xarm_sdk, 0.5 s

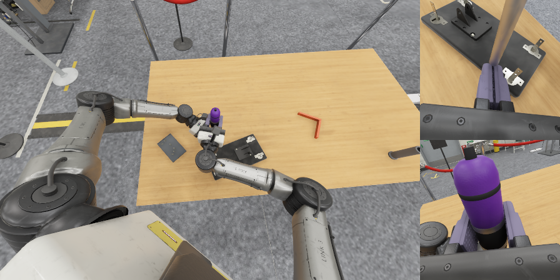R 450 171 1028, 92 39 0, 39 -92 0, 36. L 440 184 857, 1 -90 -43, -100 -1 -1, 1. Base. Head 34 68. Camera 207 31 1515, 30 20 -93, 56 -83 0
right.set_servo_cartesian([450.1, 170.5, 1027.6, 150.9, -89.8, 51.8])
right.set_gripper_position(324)
left.set_servo_cartesian([439.8, 184.0, 857.5, -179.2, -64.5, -90.4])
left.set_gripper_position(6)
base.move(0.0, 0.0, 0.0)
head.move(33.9, 68.5)

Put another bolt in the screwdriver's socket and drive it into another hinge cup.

right.set_servo_cartesian([450.5, 170.2, 1027.6, 177.1, -89.8, 25.6])
right.set_gripper_position(3)
left.set_servo_cartesian([440.6, 184.0, 858.5, -179.0, -64.7, -90.5])
left.set_gripper_position(0)
